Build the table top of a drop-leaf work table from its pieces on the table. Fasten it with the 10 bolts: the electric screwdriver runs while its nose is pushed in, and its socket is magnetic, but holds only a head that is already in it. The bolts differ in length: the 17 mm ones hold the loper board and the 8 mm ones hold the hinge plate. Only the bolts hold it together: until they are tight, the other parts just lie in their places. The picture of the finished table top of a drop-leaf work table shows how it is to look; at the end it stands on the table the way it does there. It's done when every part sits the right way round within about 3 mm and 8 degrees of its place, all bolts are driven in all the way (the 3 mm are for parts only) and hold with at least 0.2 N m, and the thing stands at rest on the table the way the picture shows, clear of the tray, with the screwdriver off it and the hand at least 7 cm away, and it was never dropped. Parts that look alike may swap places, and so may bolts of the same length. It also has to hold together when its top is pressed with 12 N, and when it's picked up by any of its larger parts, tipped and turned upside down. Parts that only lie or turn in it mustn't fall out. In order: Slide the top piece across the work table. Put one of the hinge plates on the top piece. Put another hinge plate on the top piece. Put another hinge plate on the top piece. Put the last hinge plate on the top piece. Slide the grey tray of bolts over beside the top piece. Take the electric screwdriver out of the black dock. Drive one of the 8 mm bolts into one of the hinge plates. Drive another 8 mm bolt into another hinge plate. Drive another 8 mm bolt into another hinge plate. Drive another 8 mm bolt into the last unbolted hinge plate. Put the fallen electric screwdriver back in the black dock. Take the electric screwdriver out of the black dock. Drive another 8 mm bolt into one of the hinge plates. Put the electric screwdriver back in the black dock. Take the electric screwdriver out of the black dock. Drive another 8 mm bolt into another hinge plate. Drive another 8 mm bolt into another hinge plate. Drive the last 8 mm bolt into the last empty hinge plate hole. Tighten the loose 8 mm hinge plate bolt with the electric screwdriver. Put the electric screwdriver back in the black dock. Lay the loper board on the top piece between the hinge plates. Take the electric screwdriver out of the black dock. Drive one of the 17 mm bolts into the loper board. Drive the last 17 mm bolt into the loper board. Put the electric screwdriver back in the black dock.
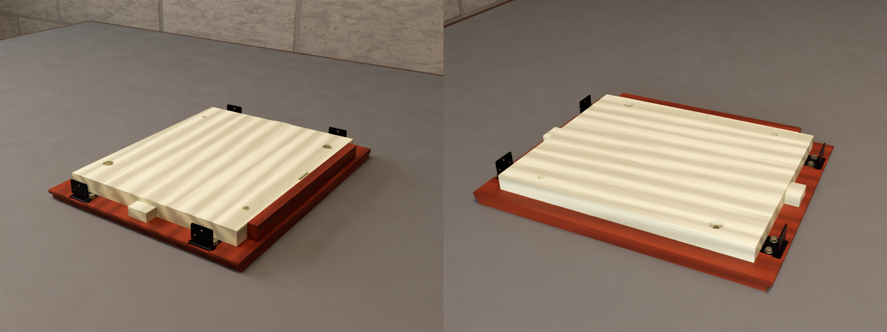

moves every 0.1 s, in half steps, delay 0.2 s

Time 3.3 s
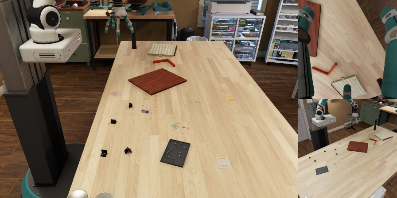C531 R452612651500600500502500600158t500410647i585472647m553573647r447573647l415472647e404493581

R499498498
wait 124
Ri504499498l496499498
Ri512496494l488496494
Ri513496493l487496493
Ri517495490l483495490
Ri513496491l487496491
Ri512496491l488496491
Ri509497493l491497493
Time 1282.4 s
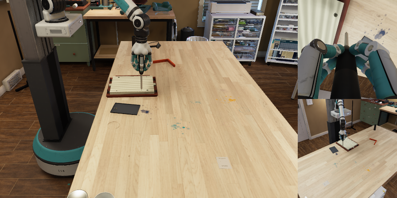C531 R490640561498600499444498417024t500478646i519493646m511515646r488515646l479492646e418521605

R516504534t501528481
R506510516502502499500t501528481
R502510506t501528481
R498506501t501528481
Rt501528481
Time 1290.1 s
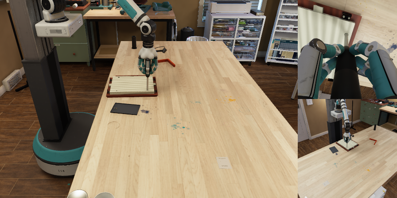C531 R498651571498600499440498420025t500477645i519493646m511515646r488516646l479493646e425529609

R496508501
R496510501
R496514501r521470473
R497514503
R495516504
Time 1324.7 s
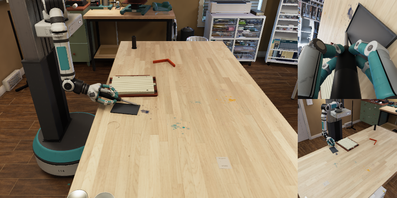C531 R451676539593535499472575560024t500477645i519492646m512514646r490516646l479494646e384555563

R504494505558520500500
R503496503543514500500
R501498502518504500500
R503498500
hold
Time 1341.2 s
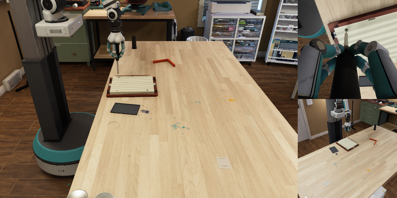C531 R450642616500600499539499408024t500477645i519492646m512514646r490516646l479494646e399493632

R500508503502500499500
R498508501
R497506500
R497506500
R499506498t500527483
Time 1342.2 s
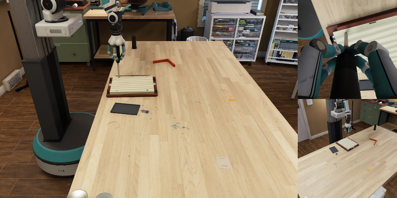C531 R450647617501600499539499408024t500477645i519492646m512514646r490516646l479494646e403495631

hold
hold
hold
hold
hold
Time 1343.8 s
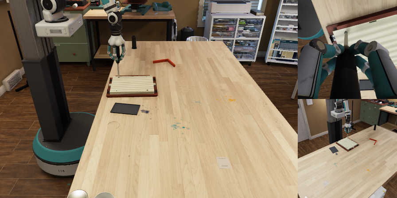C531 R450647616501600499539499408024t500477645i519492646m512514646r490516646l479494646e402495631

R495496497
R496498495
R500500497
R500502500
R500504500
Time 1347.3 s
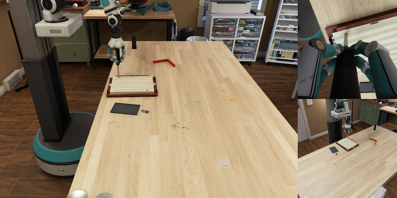C531 R450651616501600499539499408024t500477645i519493646m511513646r490516646l478494646e405498630

Rm478471472
hold
Rl537509473
R497508500
R497510500i465511473
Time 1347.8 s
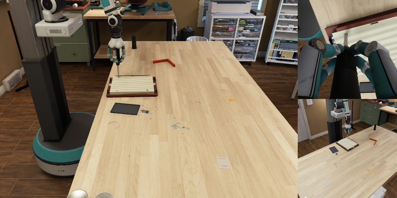C531 R450651616501600499539499408024t500477645i519493646m511513646r490516646l478494646e406498630

hold
R494512500
R494516500
R496518498i465513472l536510473
R497520500
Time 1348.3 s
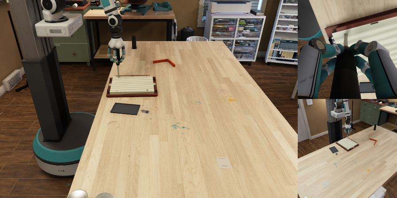C531 R450651616501600499539499408024t500476645i519492646m511513646r490516646l478494646e406498630

R496522501
hold
hold
hold
hold
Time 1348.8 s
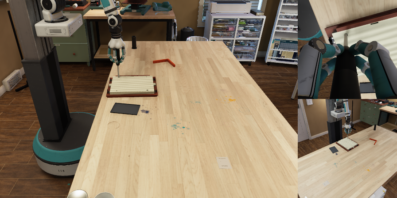C531 R450652616501600499539499408024t500477645i519493646m511513646r490516646l478494646e406498630

hold
R496522498
R496524498
R497526500
hold
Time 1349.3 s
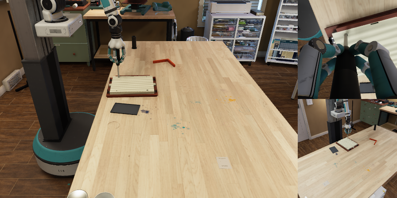C531 R450652616501600499539499408024t500477645i519493646m511513646r490516646l478494646e406498630

hold
hold
hold
hold
hold
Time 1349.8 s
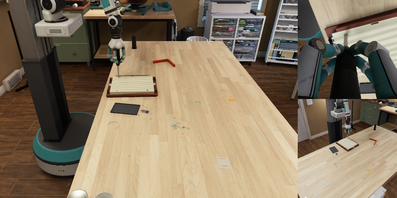C531 R450652616501600499539499408024t500477645i519493646m511513646r490516645l478494646e407498629

R494526500
hold
hold
R497526500
hold
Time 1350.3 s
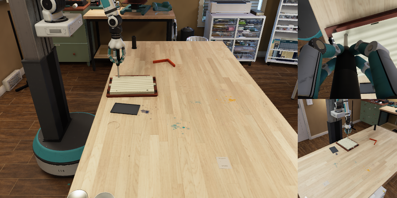C531 R450652616501600499539499408024t500477645i519493646m511513646r490516645l478494646e407499629

hold
hold
R494526500
R494528500
hold
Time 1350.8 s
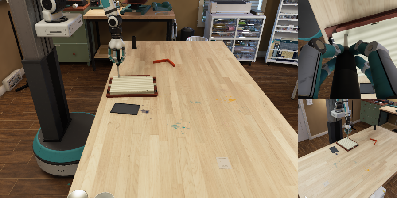C531 R450652616501600499539499408024t500477645i519493646m511513646r490516645l478494646e407499629

hold
hold
hold
hold
hold
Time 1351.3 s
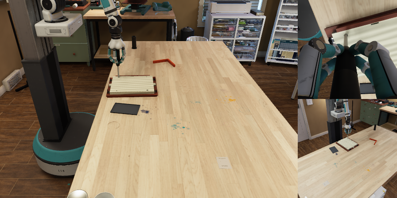C531 R450652616501600499539499408024t500477645i519493646m511513646r490516645l478494646e407499629

hold
R497528500r519470473
hold
hold
hold
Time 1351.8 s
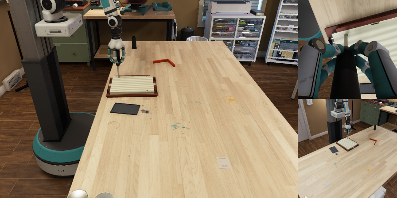C531 R450652616501600499539499408024t500477645i519492646m512513646r490516645l478495646e407499629

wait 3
R497524500
R497516500
R497508500
R496500501
R496494501m477471471
R497494500
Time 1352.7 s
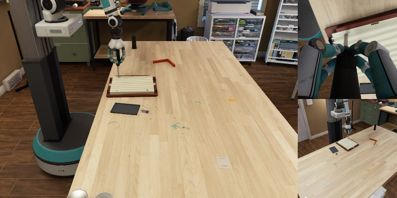C531 R450652616501600499539499408024t500477645i519492646m512513646r490516645l478495646e406499629

R497494500
R496490498
R496482498
R497472500
R497472500
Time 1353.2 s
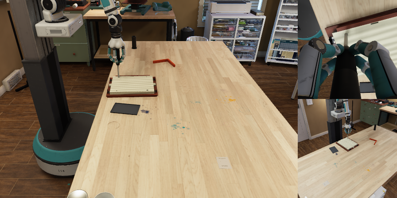C531 R450651616501600499539499408024t500477645i519492646m512513646r490516645l478495646e405498630

R497472500
R499478498
hold
hold
hold
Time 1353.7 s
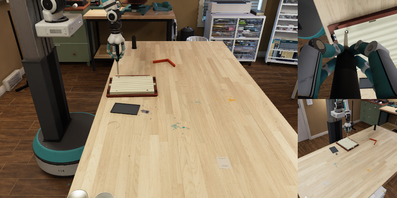C531 R450644616501600499539499408024t500477645i519492646m512513646r490516646l478495646e400494631

hold
hold
R497496500
hold
hold
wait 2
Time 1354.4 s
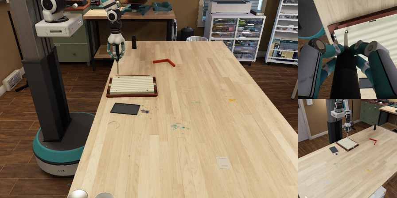C531 R450644616501600499539499408024t500477645i519492646m512513646r490516646l478495646e400494631

hold
hold
hold
hold
hold
hold
hold
hold
hold
hold
hold
hold
hold
Rl536510473
hold
hold
hold
hold
hold
Ri465512472
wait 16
Rt500525485r520470473
hold
hold
Rm478471471
hold
hold
hold
hold
hold
hold
hold
hold
hold
hold
hold
hold
R498494504
R501484520i465513472
R503472537t500525484
R506458556
R508450573500498500500
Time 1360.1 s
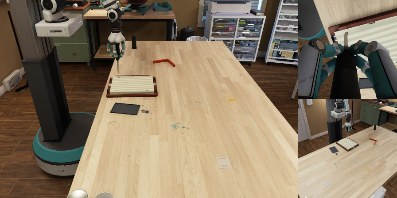C531 R450642619501600499539499408024t500477645i519492646m512513646r490516646l478495646e399493633

R507450584501496502500
R508454588501494502500
R511460591500490500500
R511468594502486499500
R510476597503482500500
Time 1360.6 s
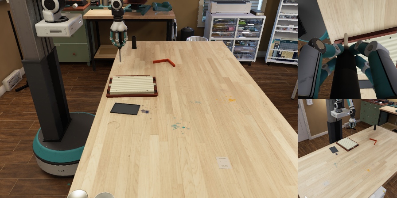C531 R453632638500600498541499409024t500476645i519492646m512513646r490516646l478495646e391488643

R510482597503478500500
R510488600503476500500
R509492601503476500500
R509492601501474502500
R510490600503474500500
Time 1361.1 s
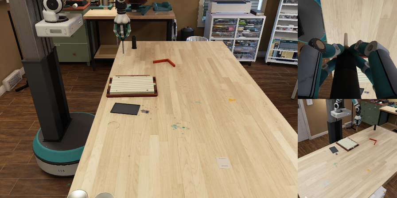C531 R456626665501600499557498418024t500476645i519492646m512513646r490516646l478495646e389487652

R510492597503476500500
R510492597502476499500
R512494599502474499500
R512492599503474500500
R512492599503474500500
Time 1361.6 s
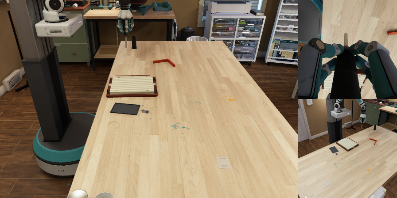C531 R459625693501600499574499433024t500476645i519492646m512513646r490516646l478495646e392490663

R512492599500476500500
R512492599500476500500
R509492598503474500500
R509492598503474500500
R510492597502476499500
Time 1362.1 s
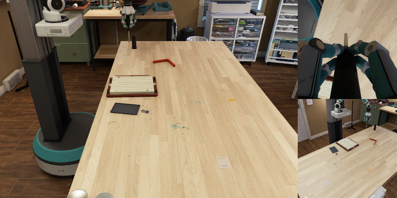C531 R463624723501600499589499455024t500476645i519492646m512513646r490516646l478495646e397497675

R510492597502476499500
R509492598502474499500
R509492598502474499500
R508492597502476499500
R508492597502476499500
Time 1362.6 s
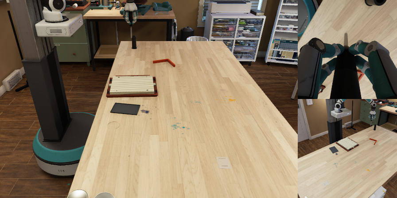C531 R466623751501600499597499478024t500477645i519492646m512513646r490516646l478495646e401507689

R508492594503476500500l536509473
R507492584503478500500
R507492568502482499500
R502492551502486499500
R501494534502492499500
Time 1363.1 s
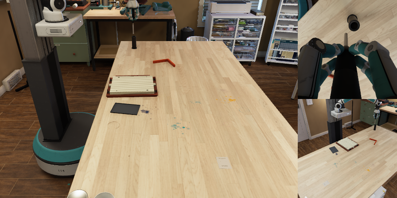C531 R469622776501600500600499499024t500477645i519492646m512513646r490516646l478495646e404523702

R499494514500496500500
R498496501
hold
R497496497
R496496498502500499500m477471472
hold
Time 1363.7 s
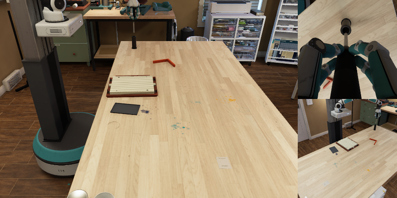C531 R470621783501600500600499505024t500477645i519492646m512513646r490516646l478495646e406530707

R497494497
hold
hold
hold
hold
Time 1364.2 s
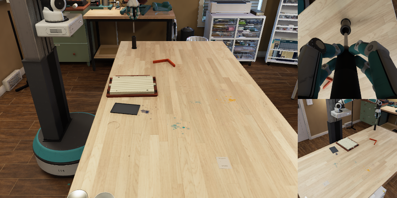C531 R470621783501600500600499505024t500477645i519492646m512513646r490516646l478495646e405530707

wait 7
Rl537508473
R496506498
R496520498
R494538500
R494550500
R495556497
R497556497
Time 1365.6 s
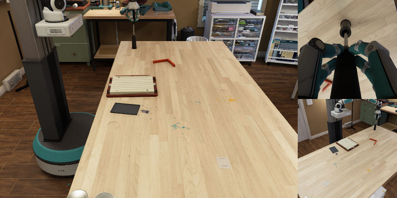C531 R469628783501600500600499505024t500476645i519492646m512513646r490516646l478495646e406532707

R497554497
R497554497
R497552497
R499552496
R499542496
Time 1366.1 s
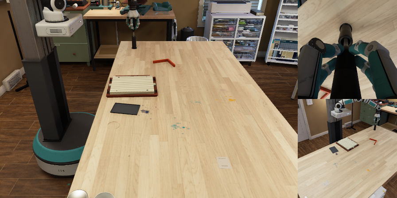C531 R469644783501600500600499505024t500476645i519492646m512513646r490516645l478495646e408540710

R497530497
R496514498
R496502498
hold
hold
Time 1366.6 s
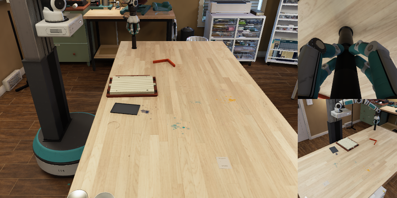C531 R469654783501600500600499505024t500476645i519492646m512513646r490516645l478495646e409546711

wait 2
R499498498
R499502498
R499504498
R497504500
R496504498
R494504500
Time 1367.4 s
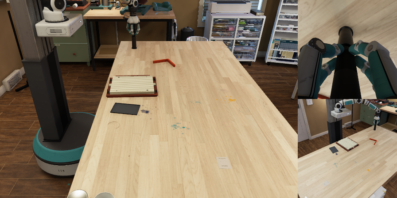C531 R469655783501600500600499505024t500477645i519492646m512513646r490516646l478495646e409547711

R496506501
R496506501
R497496500
hold
Rl537509473
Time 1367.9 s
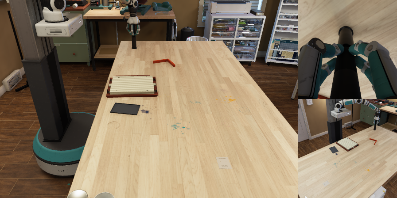C531 R469656783502600500600498505024t500477645i519492646m511513646r490516646l478495646e409548712

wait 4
R494498502t500518490i474509482m484478482r515477482l528507483
Rt500506498i492503496m495493496r505493496l509502496
Rt500499500i501500500m500500501r500500501l501500500
Rm500500499r500500499l500500499
Rt500499499m500500499r500500499l500500499
Ri500500499m501500499
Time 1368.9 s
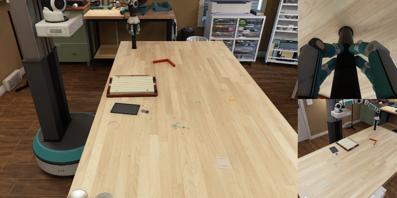C531 R469655783502600500600498505027t500475646i520492646m512514647r489517647l476494647e409548712

Rt500497499i503499499m502502499r500501499l499499499
Rt500493500i509497500m506508499r495507499l495497499
Rt500489501i513497501m509513500r491512499l491494500
Rt500487501i514497501m509514501r490513500l488493500
Rt500490501i512497501m507511501l491495501
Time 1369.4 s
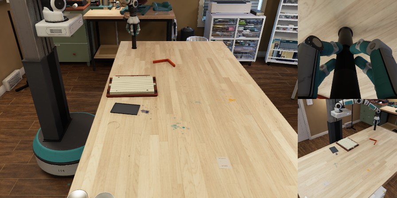C531 R469655783502600501600498505035t500471645i523491645m514517646r486520646l472494646e409548712

Ri507498500r496505501
Rt500499500m502504500l498500500
Rt500501500
Ri501500500
hold
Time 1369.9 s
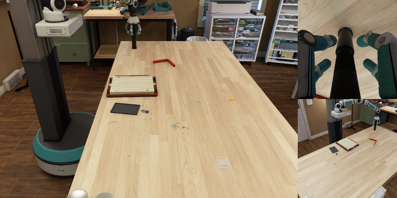C531 R469655783501600501600499505066t500458646i538487647m524532647r477533646l461487647e409548712

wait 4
R497498497t500499500i501500500l499499500
R497486497
R496468495t500498500i502499500m501502500r498502500l498499500
R497442497t500498500i502499500
R497426497m501502500
R497414497t500497500i503499500m502503500r498502500l497499500
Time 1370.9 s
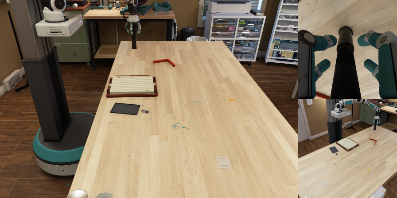C531 R469651783501600501600499505069t500458646i540487646m525534646r475534646l460487646e409545711

R495412497t500498500i502500500m501501500l498499500
R496418498t500497500i504499500m502503500r498503500l496499500
R499430498i502500500m501501500r499502500l498500500
R499448498t500498500i502499500m502502500r499502500l498499500
R497466497
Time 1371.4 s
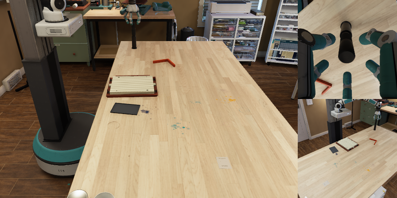C531 R468629783502600501600498505076t500454646i544486647m527537647r473537646l456486646e406533708

R497480497
Ri501500500
hold
hold
hold
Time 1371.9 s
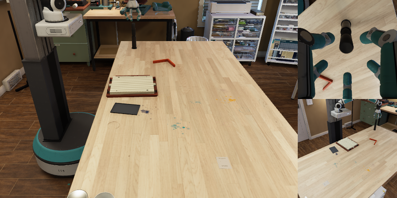C531 R469623783501600501600498505079t500453646i545485647m528539647r472538646l455485646e405530707

hold
hold
hold
hold
hold
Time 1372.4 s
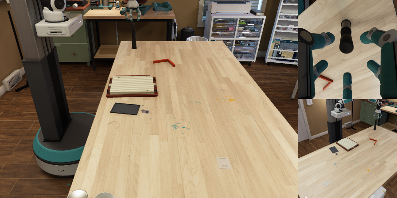C531 R469623783501600500600499505079t500453646i545485647m528539647r472538646l455485646e405530707

hold
hold
hold
hold
hold
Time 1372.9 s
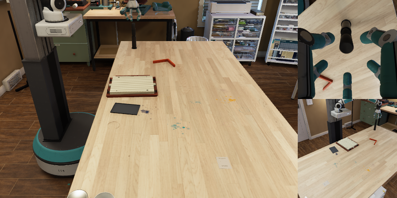C531 R469623783501600500600499505079t500453646i545485647m528539647r472538646l455485646e405530707

done
